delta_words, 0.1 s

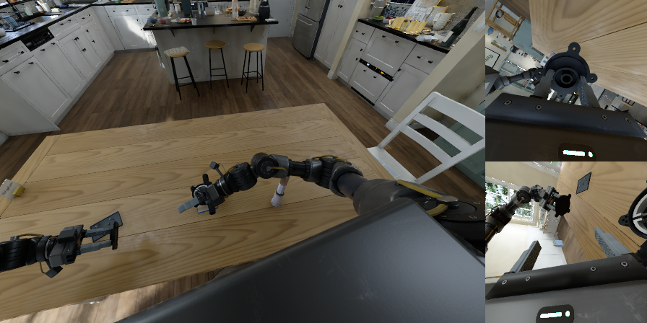R -180 523 230, -88 34 -33, 11 81 57, 104. L -458 593 143, 85 41 31, -46 34 82, 46. Base. Camera 1490, 0 78 62, 100 0 0

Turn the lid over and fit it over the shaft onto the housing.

R left 5 down 2 near 2 tipaway 0 L right 50 up 11 away 15 tipaway 6 cw 1 tipright 9 close 10
